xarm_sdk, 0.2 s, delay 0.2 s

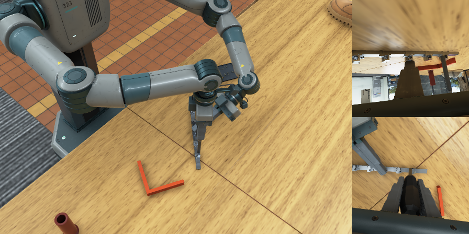R 727 -46 149, 1 -1 -100, 62 -78 1, 29. L 664 20 37, -29 -81 -52, 94 -34 0, 0. Base. Camera 1058 -569 1020, -39 47 -79, 76 65 0
right.set_servo_cartesian([727.5, -46.4, 148.6, 179.5, -0.1, 38.5])
right.set_gripper_position(194)
left.set_servo_cartesian([663.6, 20.1, 36.7, 179.8, 58.9, 70.1])
left.set_gripper_position(0)
base.move(0.0, 0.0, 0.0)

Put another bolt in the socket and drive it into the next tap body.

right.set_servo_cartesian([727.7, -46.1, 155.6, 179.6, -0.1, 38.5])
right.set_gripper_position(129)
left.set_servo_cartesian([662.9, 20.7, 28.8, 180.3, 58.1, 70.5])
base.move(0.1, 0.0, 0.0)
